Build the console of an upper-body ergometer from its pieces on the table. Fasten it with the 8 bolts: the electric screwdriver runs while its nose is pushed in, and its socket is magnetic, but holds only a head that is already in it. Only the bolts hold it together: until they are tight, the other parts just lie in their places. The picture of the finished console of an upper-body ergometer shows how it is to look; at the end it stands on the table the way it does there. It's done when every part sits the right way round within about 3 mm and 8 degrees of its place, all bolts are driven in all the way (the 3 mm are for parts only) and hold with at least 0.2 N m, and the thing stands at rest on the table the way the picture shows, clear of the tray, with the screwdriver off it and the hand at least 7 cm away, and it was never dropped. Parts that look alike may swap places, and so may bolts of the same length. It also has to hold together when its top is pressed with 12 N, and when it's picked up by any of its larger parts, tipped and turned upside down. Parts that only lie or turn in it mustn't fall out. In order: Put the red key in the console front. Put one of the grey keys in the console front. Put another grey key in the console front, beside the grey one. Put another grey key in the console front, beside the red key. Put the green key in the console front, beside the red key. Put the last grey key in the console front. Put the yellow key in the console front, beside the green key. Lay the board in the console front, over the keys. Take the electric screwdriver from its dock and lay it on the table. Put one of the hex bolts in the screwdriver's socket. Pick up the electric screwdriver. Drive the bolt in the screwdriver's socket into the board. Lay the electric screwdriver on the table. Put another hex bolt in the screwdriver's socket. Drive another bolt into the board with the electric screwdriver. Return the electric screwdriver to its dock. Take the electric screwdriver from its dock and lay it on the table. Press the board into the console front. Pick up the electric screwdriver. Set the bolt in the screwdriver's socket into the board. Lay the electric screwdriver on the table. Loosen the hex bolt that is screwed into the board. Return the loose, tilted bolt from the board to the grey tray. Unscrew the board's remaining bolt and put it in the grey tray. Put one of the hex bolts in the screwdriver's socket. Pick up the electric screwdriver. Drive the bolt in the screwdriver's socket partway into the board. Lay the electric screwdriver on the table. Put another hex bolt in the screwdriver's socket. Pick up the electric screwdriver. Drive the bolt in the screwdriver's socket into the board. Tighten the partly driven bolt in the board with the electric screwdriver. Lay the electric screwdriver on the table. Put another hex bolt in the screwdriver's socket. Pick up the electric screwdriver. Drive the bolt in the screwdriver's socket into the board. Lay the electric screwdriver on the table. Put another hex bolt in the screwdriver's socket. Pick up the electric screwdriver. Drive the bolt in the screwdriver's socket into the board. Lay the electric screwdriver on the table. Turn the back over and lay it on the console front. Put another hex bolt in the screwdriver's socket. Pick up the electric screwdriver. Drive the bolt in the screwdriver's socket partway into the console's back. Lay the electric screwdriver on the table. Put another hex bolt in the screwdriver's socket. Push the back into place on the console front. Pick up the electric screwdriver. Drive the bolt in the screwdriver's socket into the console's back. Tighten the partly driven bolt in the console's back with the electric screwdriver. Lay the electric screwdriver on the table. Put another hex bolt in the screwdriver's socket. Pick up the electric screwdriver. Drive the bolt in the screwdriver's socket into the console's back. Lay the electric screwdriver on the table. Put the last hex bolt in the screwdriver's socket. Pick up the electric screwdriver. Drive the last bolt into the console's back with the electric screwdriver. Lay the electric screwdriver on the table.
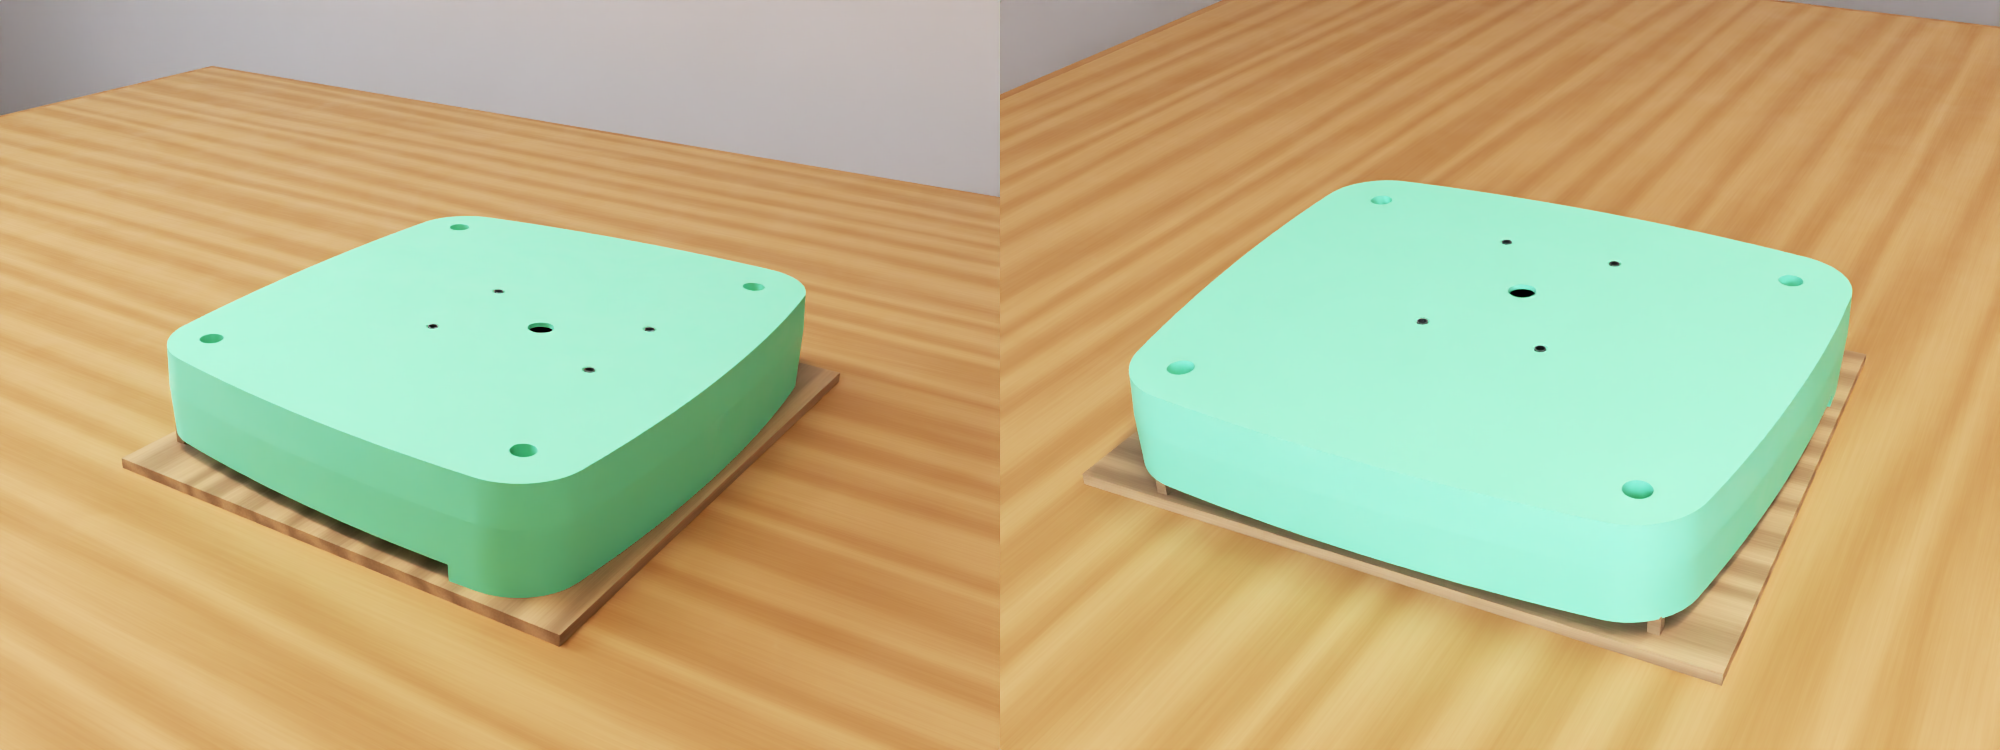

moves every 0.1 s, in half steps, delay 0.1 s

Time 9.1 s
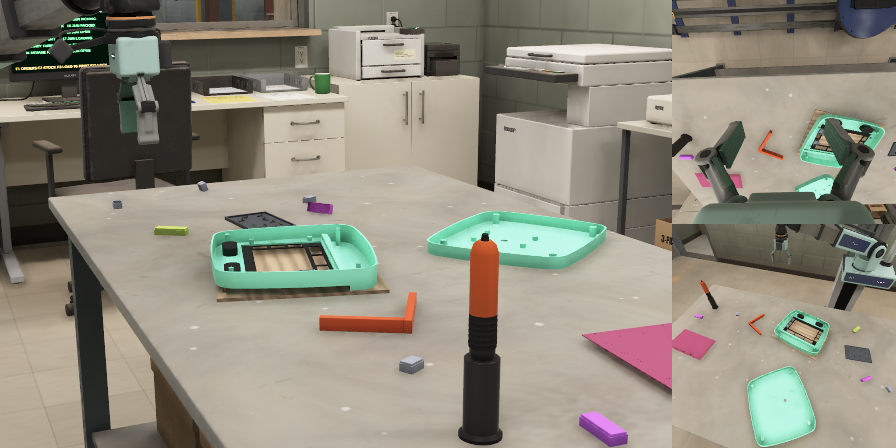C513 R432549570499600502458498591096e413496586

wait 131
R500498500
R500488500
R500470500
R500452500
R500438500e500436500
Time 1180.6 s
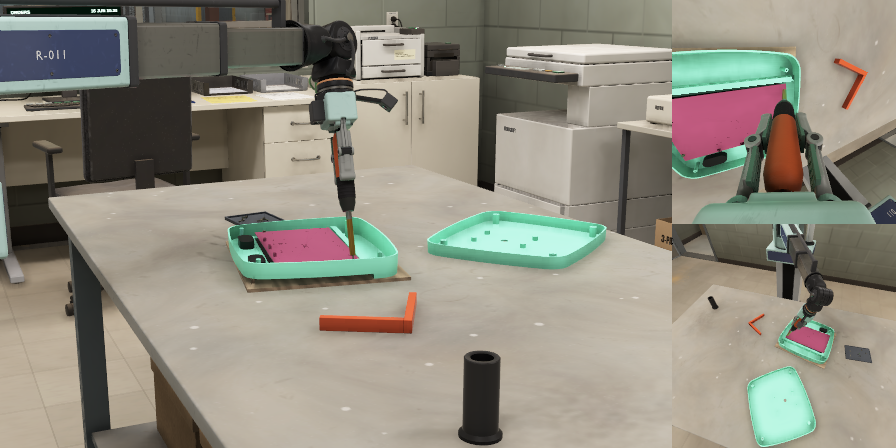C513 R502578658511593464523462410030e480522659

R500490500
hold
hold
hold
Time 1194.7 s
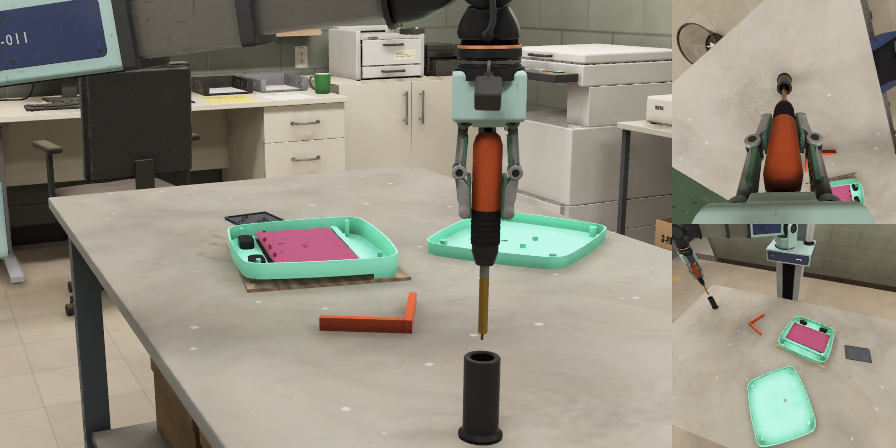C513 R537555492499600498400499510030e512499499

hold
R500502500
R498506501
R498510501
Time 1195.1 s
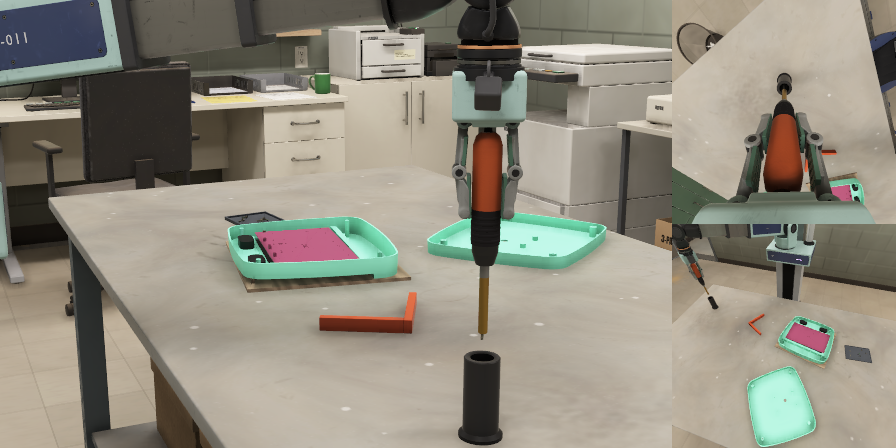C513 R537555492499600498400499510030e512499499

R498512501
R500512500
R501512502
R503510501
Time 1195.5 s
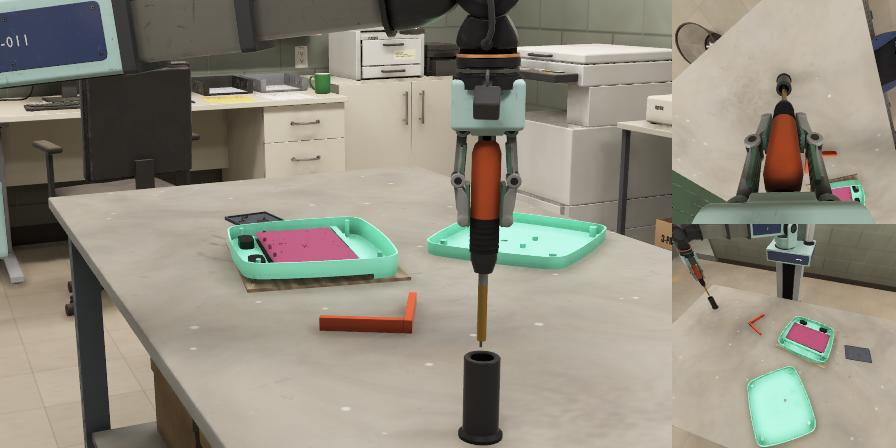C513 R537558492499600498400499510030e512501499

R500512500
R502512499
R500512500
R500512500
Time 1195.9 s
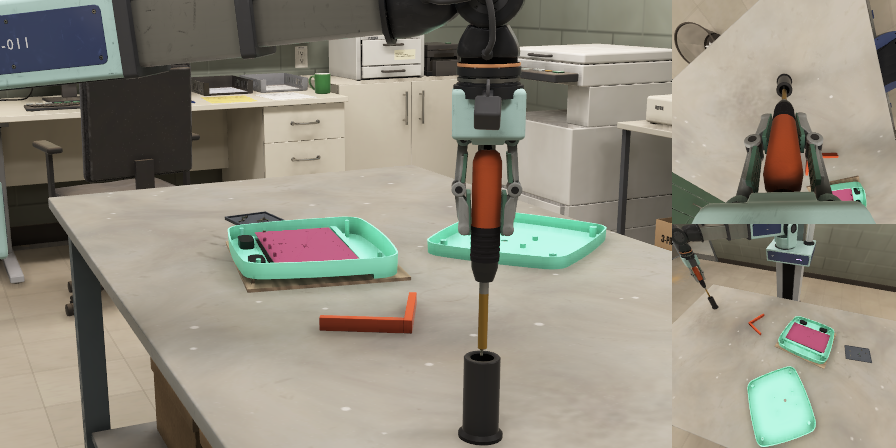C513 R537560492499600498400499510030e512503499

R498510501
R500510500
R500510500
R500512500
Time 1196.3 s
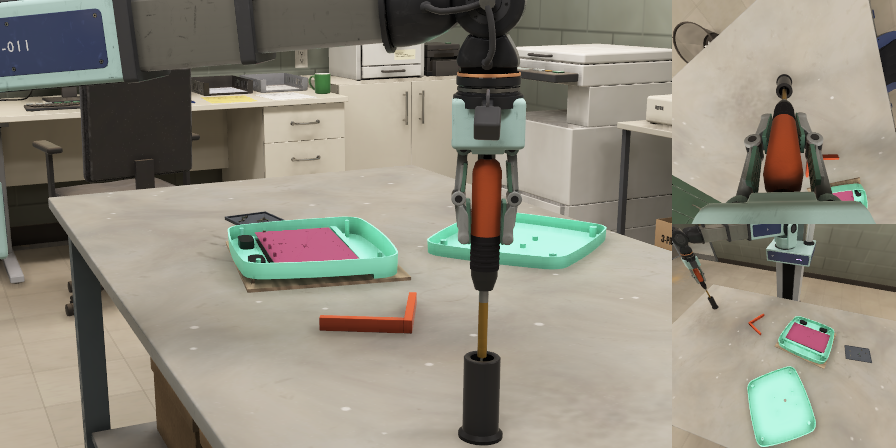C513 R537562492499600498400499510030e512505500

R499512498
R499514498
R500514500
R498514501
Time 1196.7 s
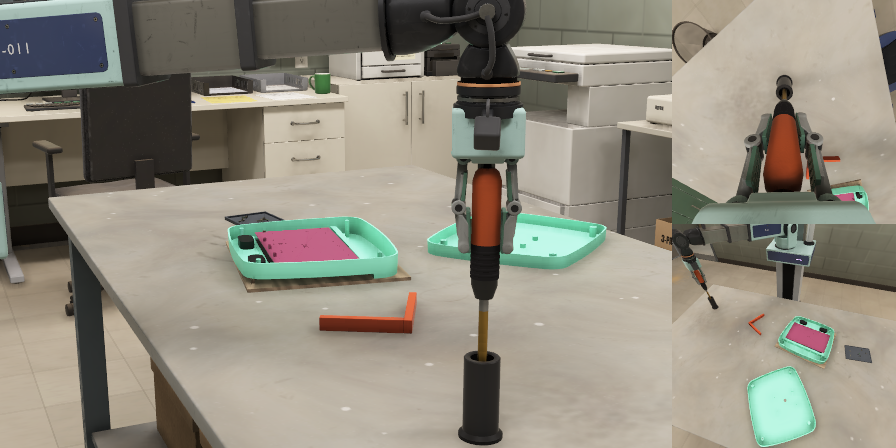C513 R537565492499600498400499510030e512507499

R499512503
R498512501
R501512502
R500512500502500499500
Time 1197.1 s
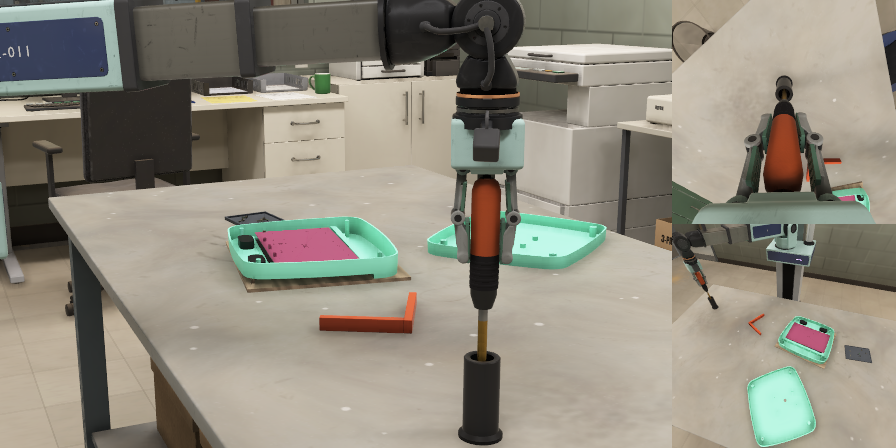C513 R537567492499600498400499510030e512509500

R500512500
R500512500
R500512500
R500514500
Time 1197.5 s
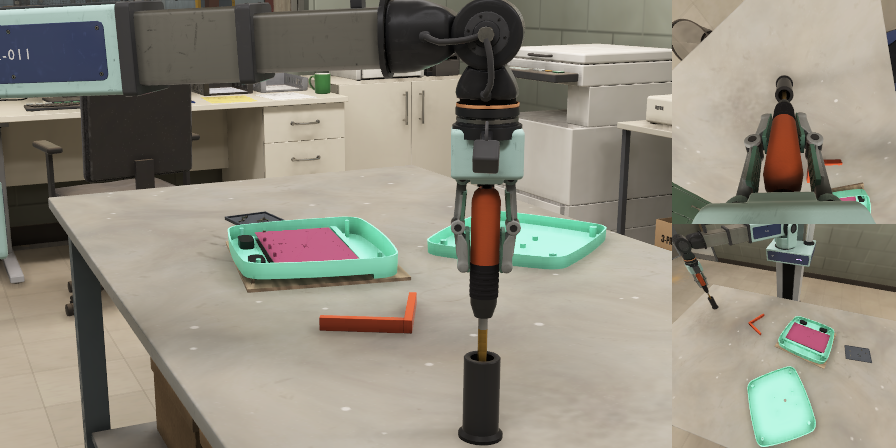C513 R537570492499600499400499510030e512511499

R500514500
R500514500
R500512500
R500512500
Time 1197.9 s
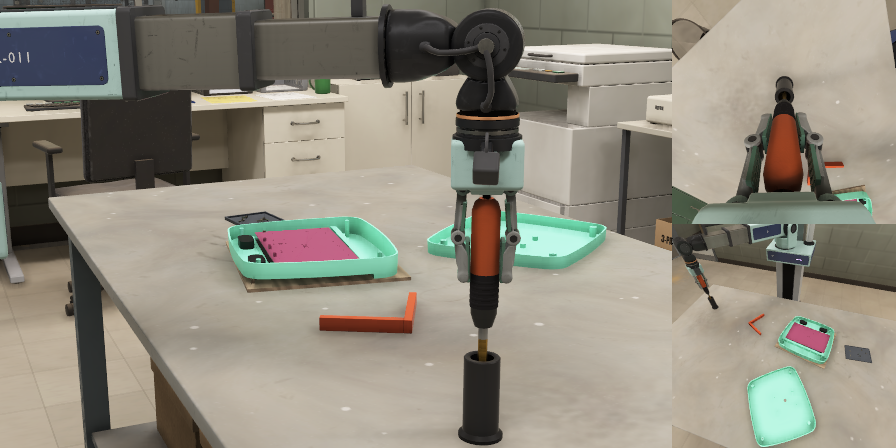C513 R538573492499600499400499510030e512514499

R500512500
R500512500
R500512500
R500512500
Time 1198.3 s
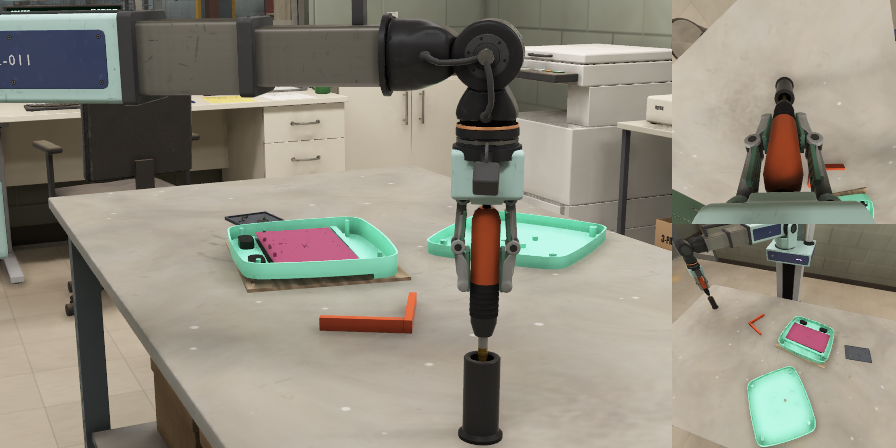C513 R538575492499600499400499510030e512516499

R500512500
R500512500
R500512500
R500512500
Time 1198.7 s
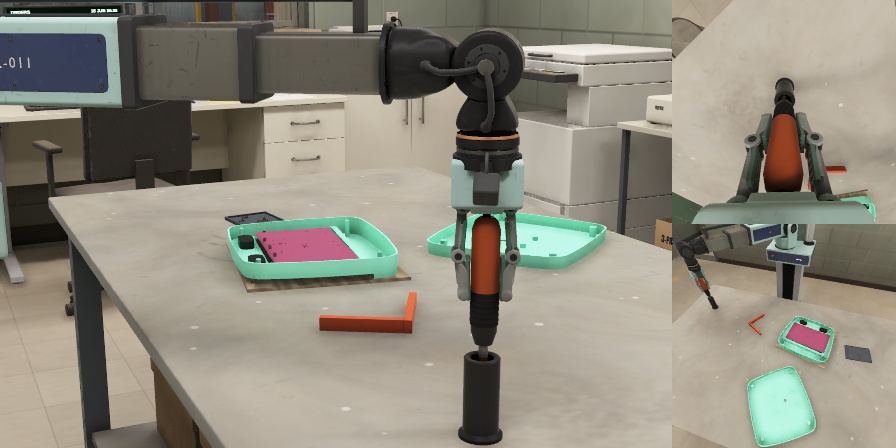C513 R538578492499600499400499510030e512518499

R500512500
R498512501
R498512501
R498512501
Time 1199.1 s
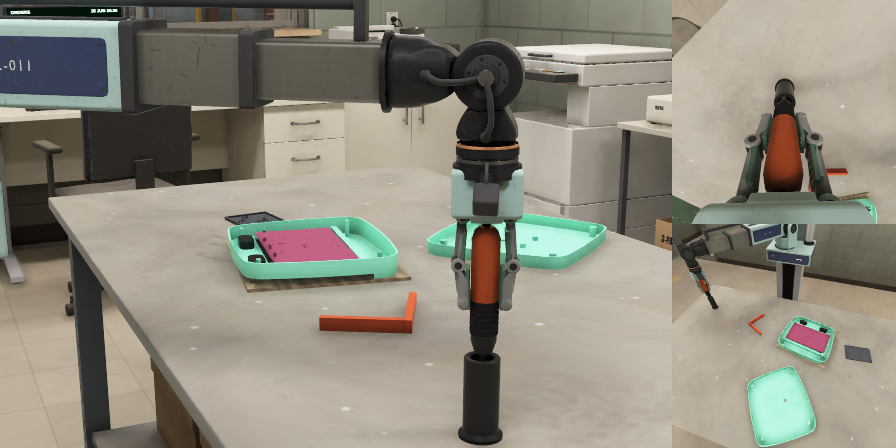C513 R538580492499600499400499510030e512520499

R500512500
R500510500
R500506500
R500504500
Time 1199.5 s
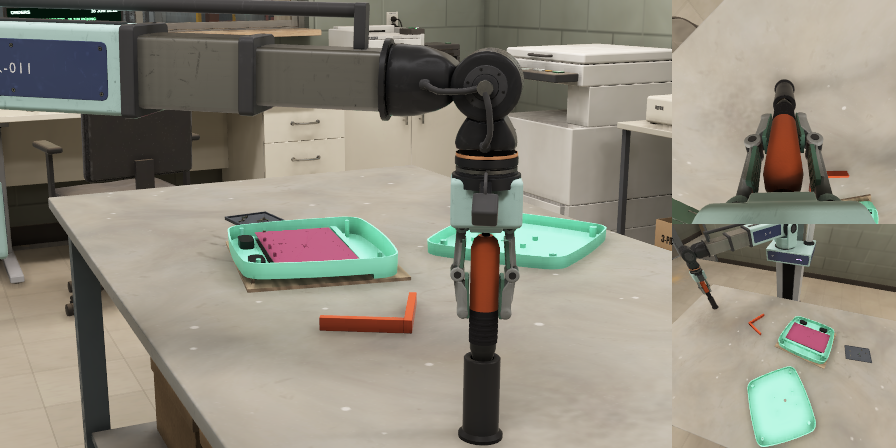C513 R538582492499600499400499510030e512522499

R500504500
R500504500
R500504500
R500498500
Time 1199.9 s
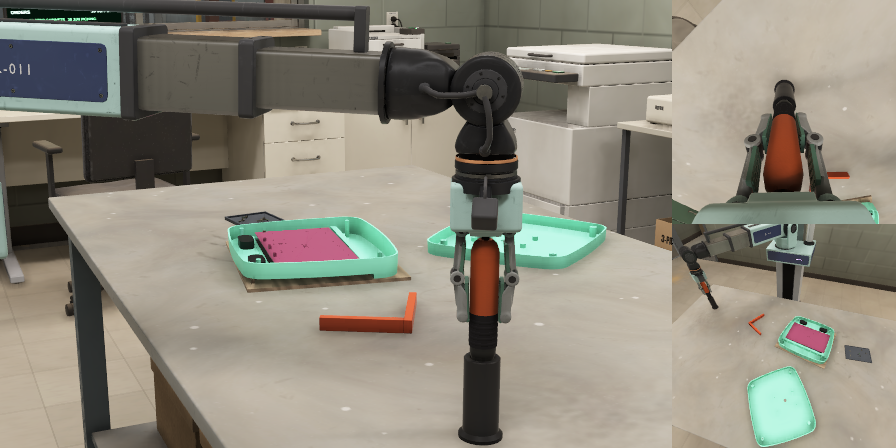C513 R537583492499600499400499510030e512523499

hold
hold
hold
hold
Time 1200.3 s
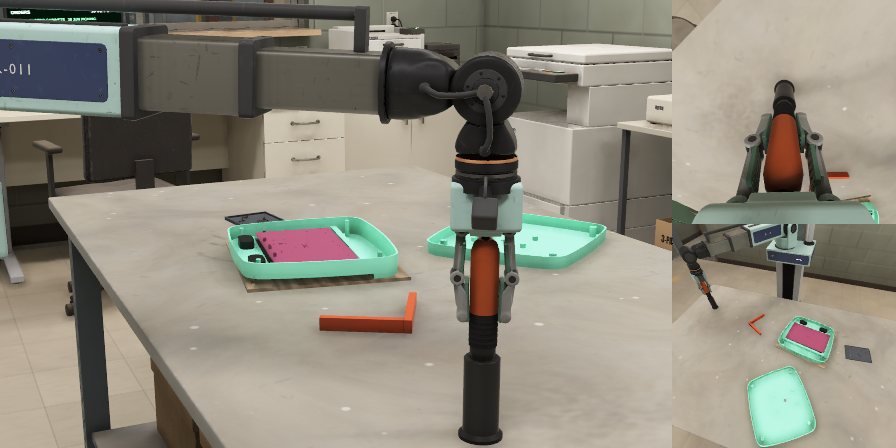C513 R537583492499600499400499510030e512523499

hold
hold
hold
hold
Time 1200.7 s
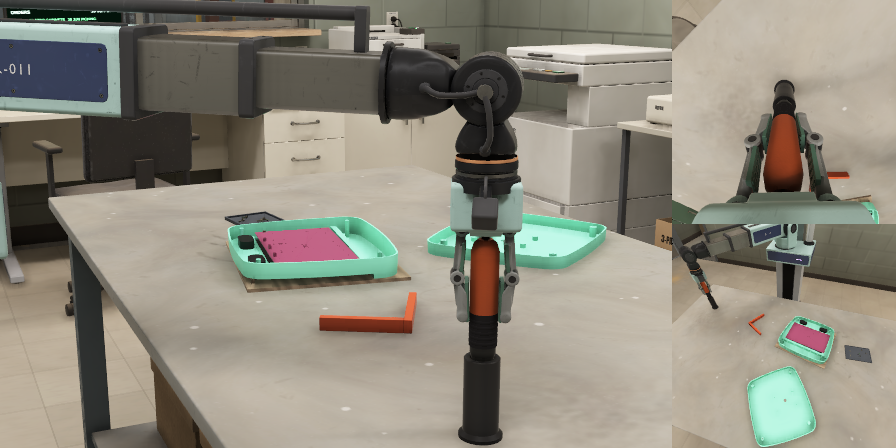C513 R537583492499600499400499510030e512523499

hold
hold
hold
hold
hold
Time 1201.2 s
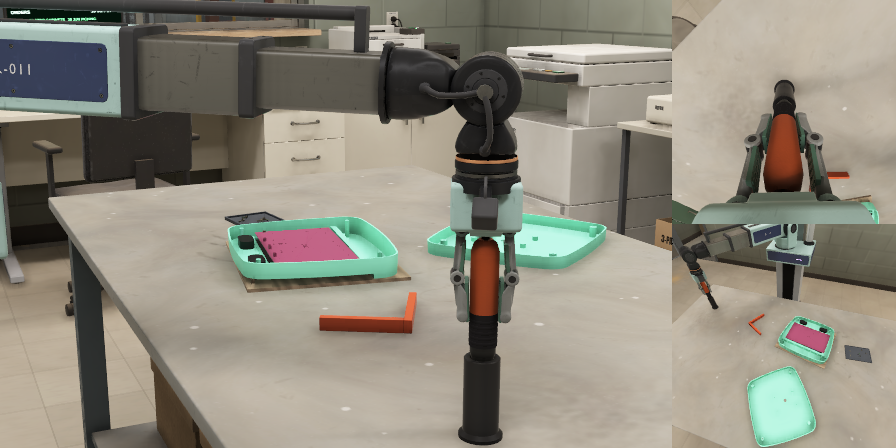C513 R537583492499600499400499510030e512523499

hold
hold
hold
hold
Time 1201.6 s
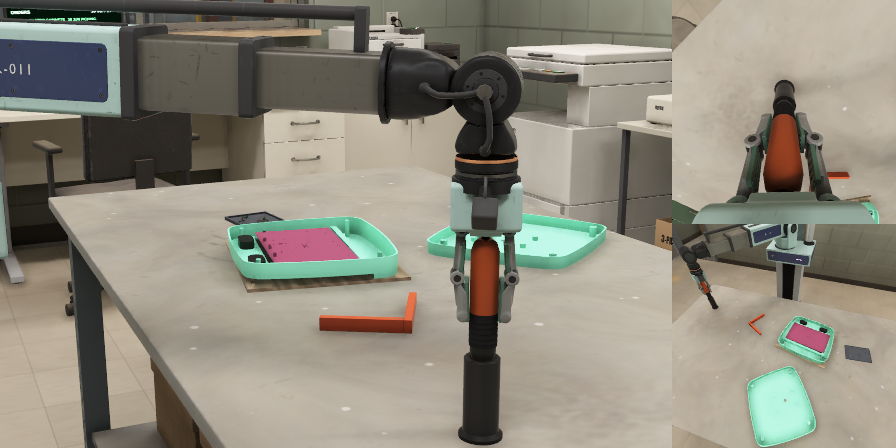C513 R538583492499600499400499510030e512523499

hold
hold
hold
hold
hold
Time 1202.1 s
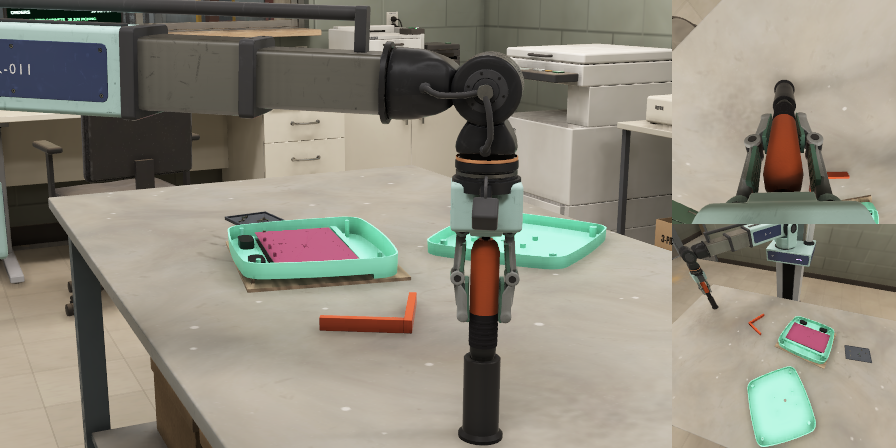C513 R538583492499600499400499510030e512523499

hold
hold
hold
hold
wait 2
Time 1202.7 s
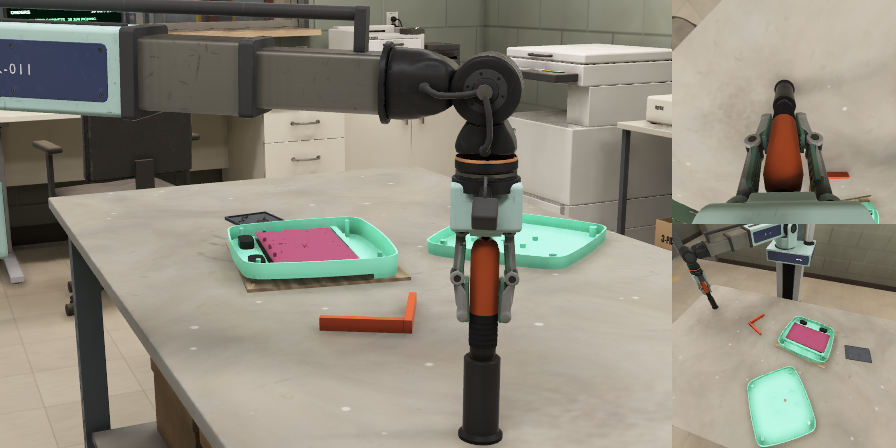C513 R538583492499600499400499510030e512523499

hold
hold
hold
hold
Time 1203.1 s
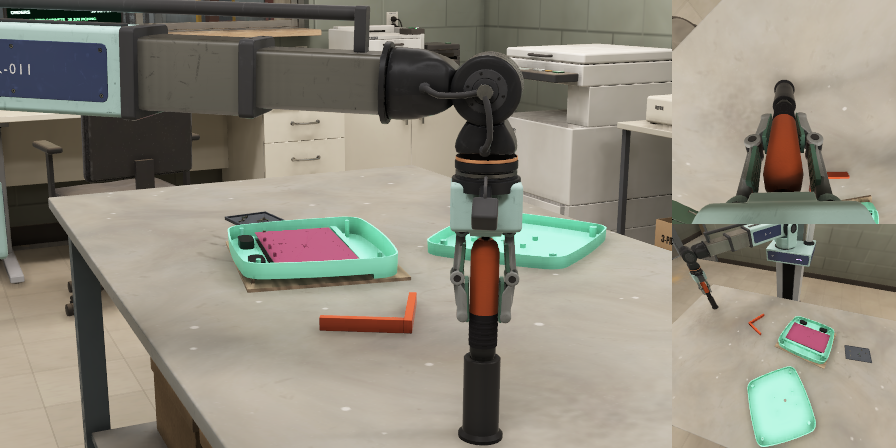C513 R537583492499600499400499510030e512523499

hold
hold
hold
R500500500
R500504500500500500522
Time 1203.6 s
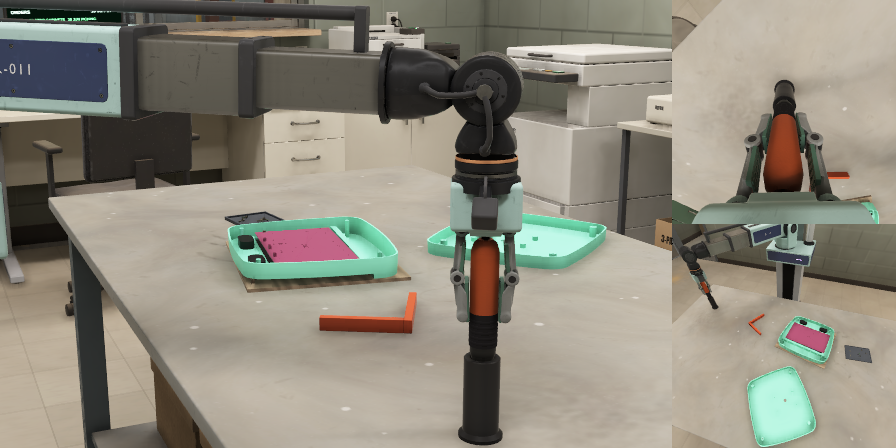C513 R538583492499600499400499510030e512523499

hold
hold
hold
hold
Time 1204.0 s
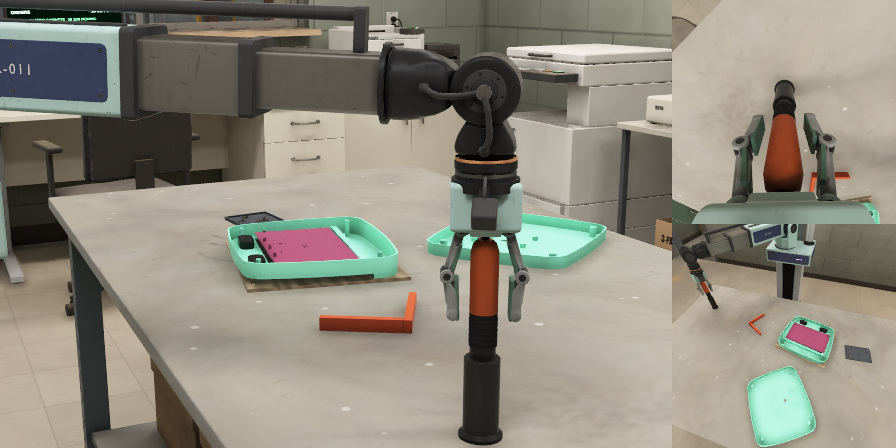C513 R537583492499600499400499510052e512523499

hold
hold
R502490499
R501476497
R501454497
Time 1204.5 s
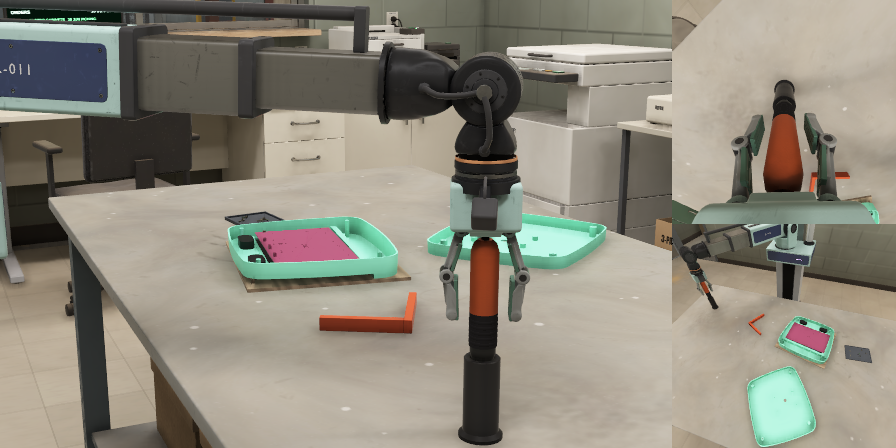C513 R538583492499600499400499510052e512523499

R499436498
R500424500
R501420502
R501420502
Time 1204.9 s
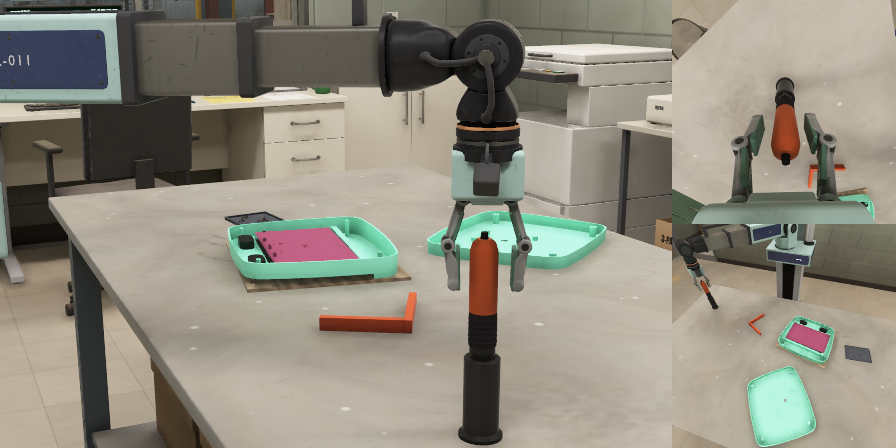C513 R538573492499600499400499510052e512514499

R500422500
R498432501
R499446503
R499468503
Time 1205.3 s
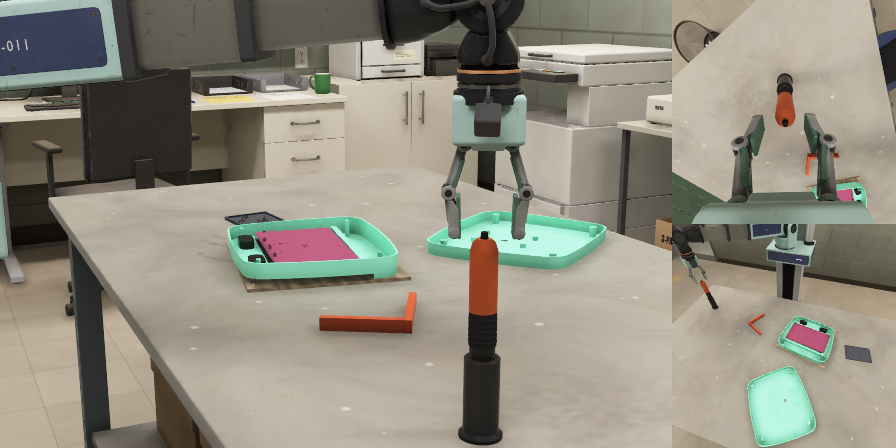C513 R538560492499600499400499510052e512503499

R501484502
hold
hold
hold
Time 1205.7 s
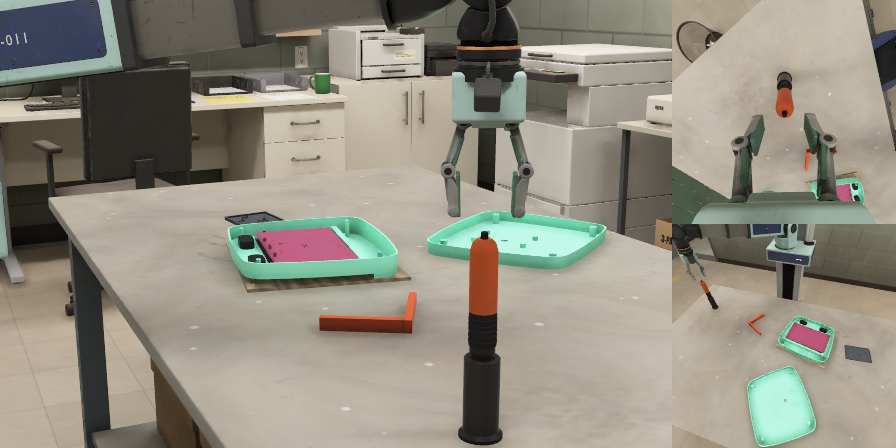C513 R538556492499600499400499510052e512499499

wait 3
R500500500497498499500
R499500503489496498500
R497498508478494498504
R492498514462490496500
R492498518448486493500
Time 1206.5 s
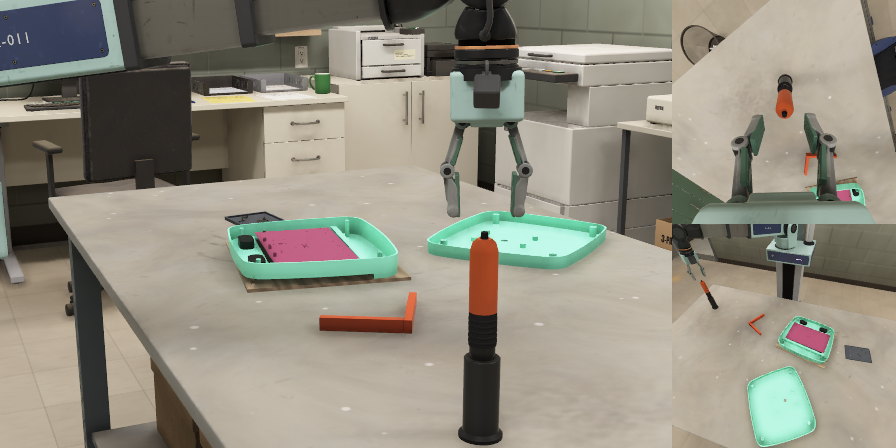C513 R537556492500600493400500508052e511499503

R491498521436484491500
R492496523432482490500
R490494523432482490500
R490492523432482490500
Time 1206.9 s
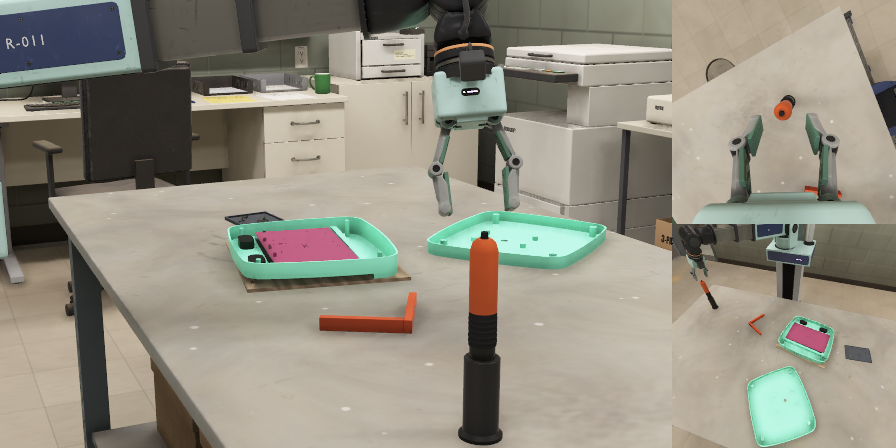C513 R536555495506592460400506498056e505503521

R490492523430482491500
R491492525429480489500
R491494527429480489500
R491494527432480490504
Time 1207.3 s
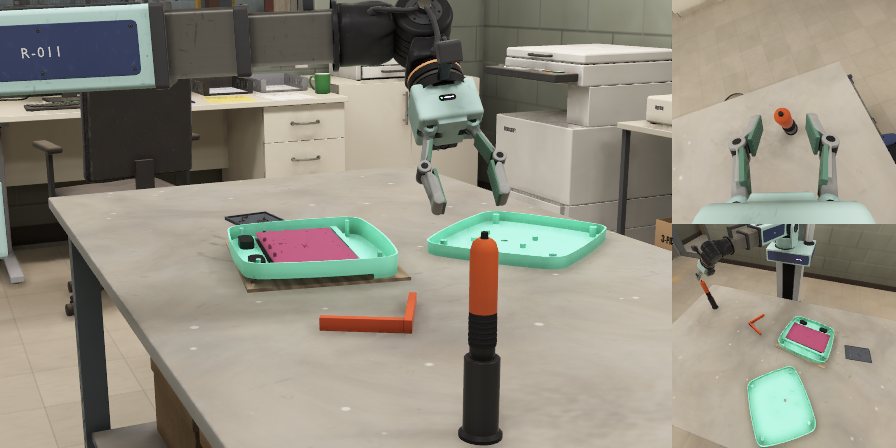C513 R534553498517567428402508484056e497514540

R491494527432482490500
R491498527432482492500
R489508528439484492497
R491524525446486493500
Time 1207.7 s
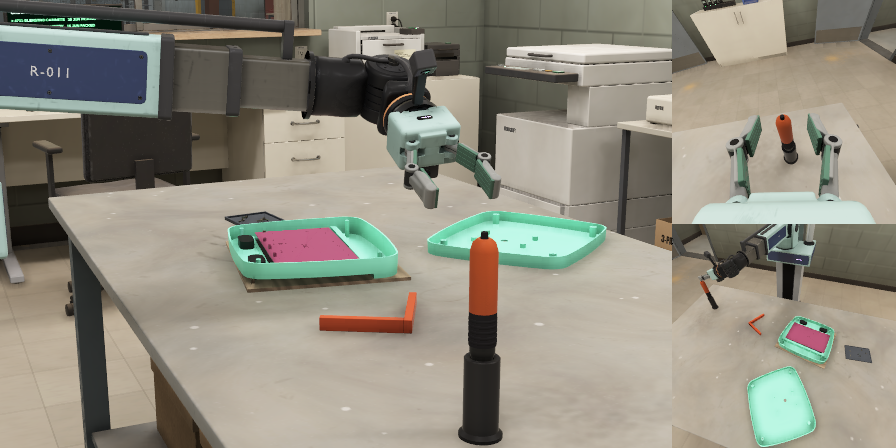C513 R533551502529532410405505470060e489530552

R493546520457488493500
R496570512468490495500
R498594507480494497500
R499610503489496498500
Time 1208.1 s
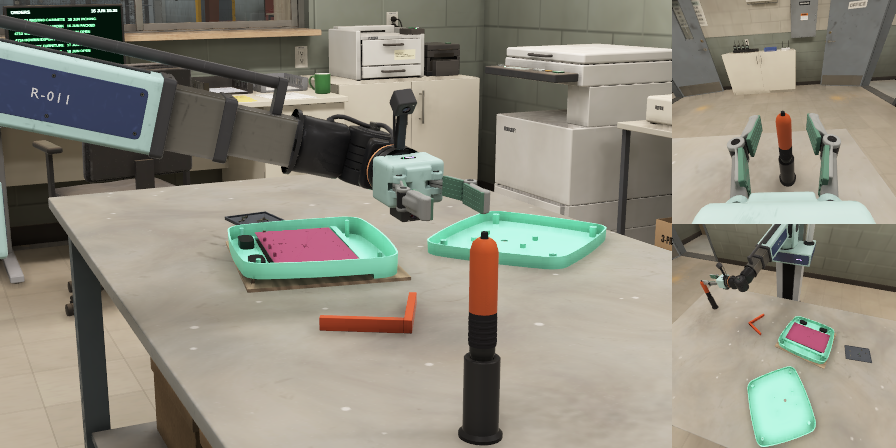C513 R532557506537504407407499463058e484549556

R499620498
R499618496
R499598496
R501570497
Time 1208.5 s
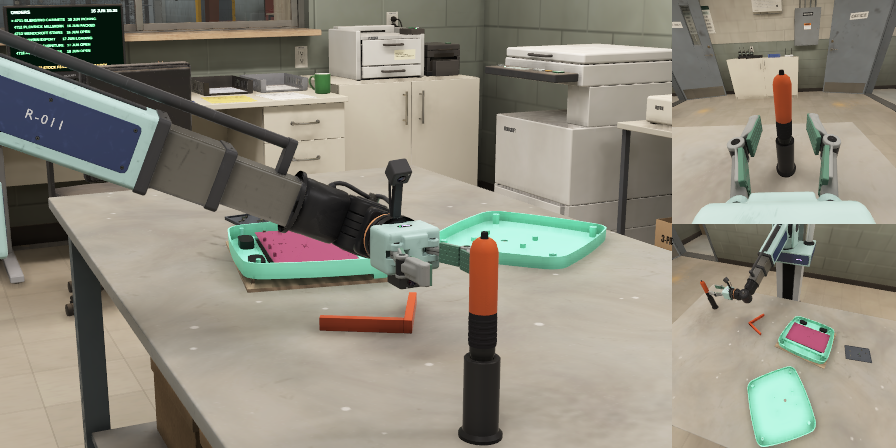C513 R531577506539498408408498461058e484568556

R502538499
hold
R500504500
hold
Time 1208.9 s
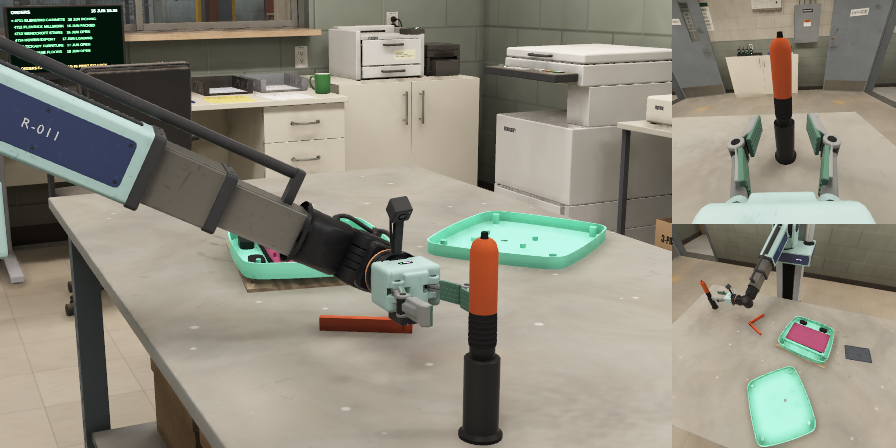C513 R532586506539499408408498461058e485576556

hold
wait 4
R502500495
R509498484
R514498471
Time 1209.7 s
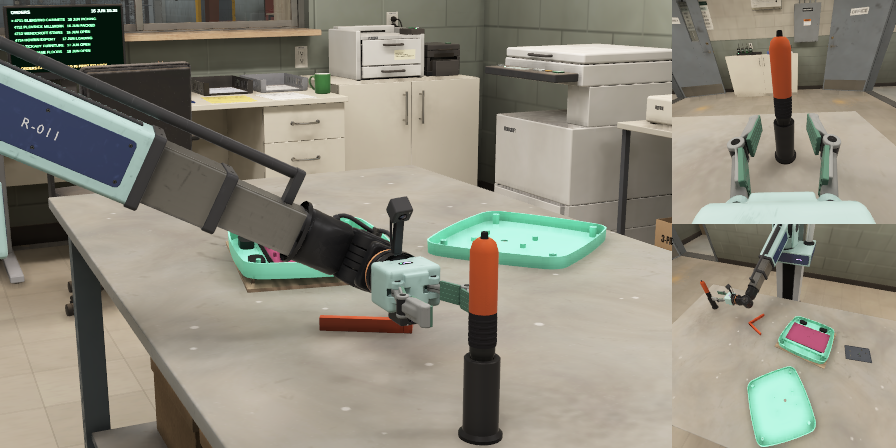C513 R532586505539499408408498461058e485576556

R520498458
R522498451
R520498452
R517498457
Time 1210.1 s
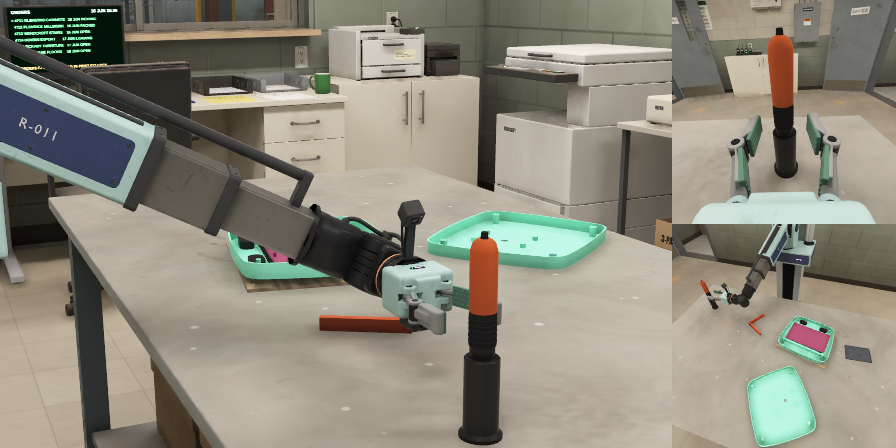C513 R535586498538499408408498462058e488576551

R516500464
R511500474
hold
hold
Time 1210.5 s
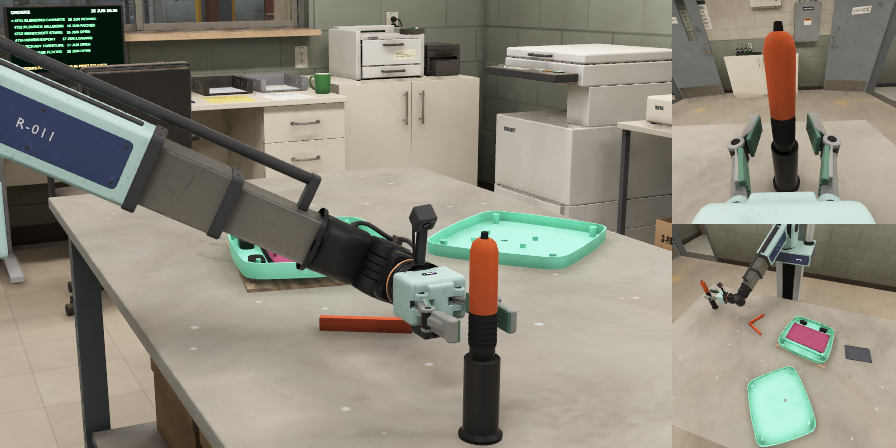C513 R538586492539499408408498461058e490576545

hold
R500500500500500500460
R500500500500500500460
R500500500500500500460
R500500500500500500460
R500500500500500500471
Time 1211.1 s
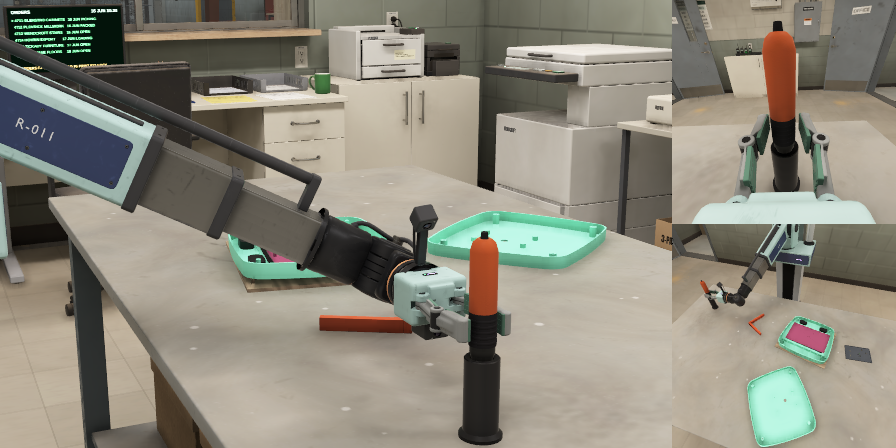C513 R538585492539499408408498461029e491576544

hold
hold
hold
hold
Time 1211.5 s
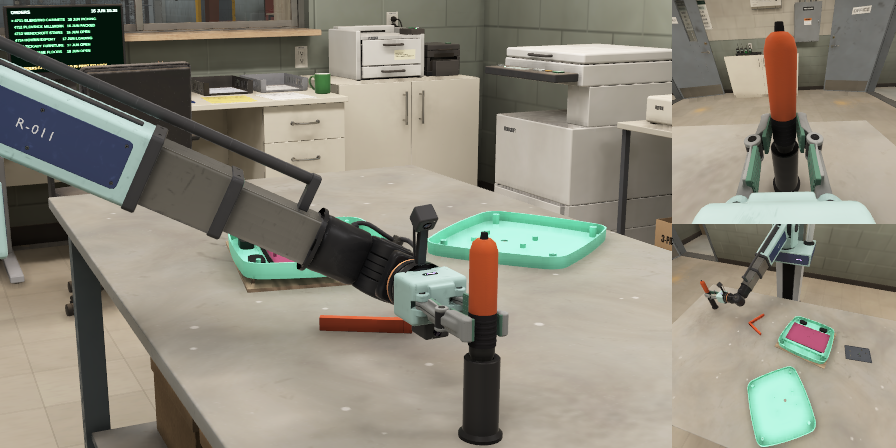C513 R538585492539499408408498461030e491576544

hold
hold
hold
hold
hold
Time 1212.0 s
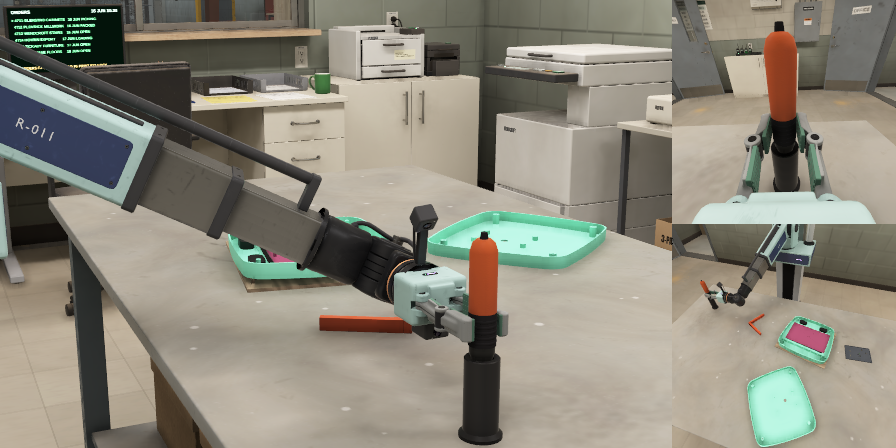C513 R538585492539499408408498461030e491576544

hold
hold
hold
hold
